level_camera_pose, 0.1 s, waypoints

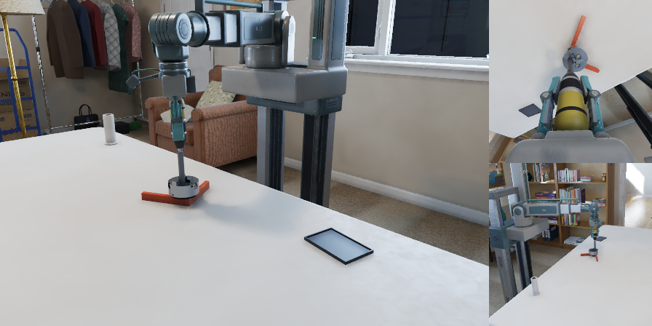R -154 222 915, 3 100 -1, -11 1 99, 34. Base. Camera 405, 0 31 95, 100 0 0
R461555479503600499489501599034 B500500500

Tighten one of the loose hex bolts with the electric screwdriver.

R461559479500600500489500599020
